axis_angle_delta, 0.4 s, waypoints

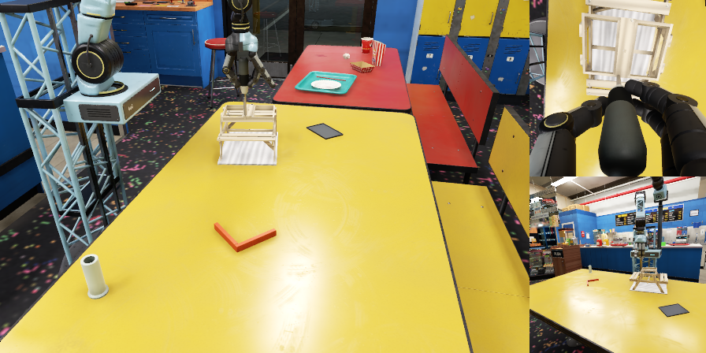R 544 105 299, 1 0 -100, 99 14 1, 24, tips 0 -22 175, 30 18 177, 0 25 177, -30 105 172. Base. Camera 826 -1326 729, -12 86 -49, 99 14 -1

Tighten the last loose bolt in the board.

position: 0.3 0.0 0.1; rotation: 0.00 0.00 1.00 17.0; gripper: 0.9; thumb: 0.0 2.2 -0.9; index: 0.0 -1.9 -0.8; middle: 0.0 -2.1 -0.8; ring: 0.0 0.2 -0.2
base: 0.0 0.0 0.0
